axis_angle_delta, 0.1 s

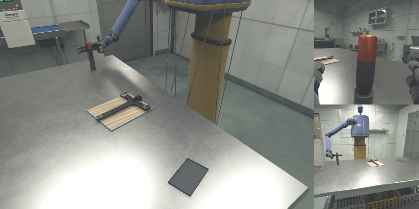R 603 -508 153, 72 69 5, 69 -72 0, 152, tips 0 -92 177, 15 90 178, -15 90 178. Base. Camera 1057 1067 669, -47 -70 -54, -83 56 0

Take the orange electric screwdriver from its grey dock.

position: 0.0 0.0 0.0; thumb: 0.0 0.2 0.0; index: 0.0 -0.1 0.0; middle: 0.0 -0.1 0.0
